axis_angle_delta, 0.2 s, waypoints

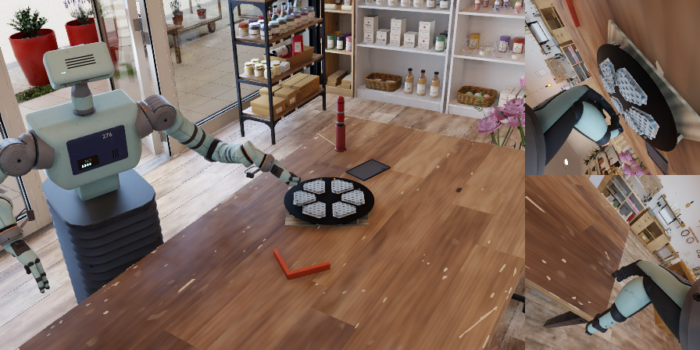R 454 -319 149, 1 0 -100, 98 17 1, 81, tips 13 -11 103, 18 87 105, 3 89 105. L 413 571 89, 0 88 -48, -98 9 16, 0, tips 15 -34 91, 16 -45 91, 6 -36 57. Base. Camera 1710 -419 1007, -74 48 -48, 57 82 -7

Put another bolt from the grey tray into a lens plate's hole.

right thumb: 0.0 0.0 0.0; index: 0.0 0.1 -0.1; middle: 0.0 0.0 0.0
left position: 0.0 0.0 -0.4; thumb: 0.0 -0.2 -0.1; index: 0.0 0.2 -0.1; middle: 0.0 0.0 0.0
base: 0.0 0.0 0.0
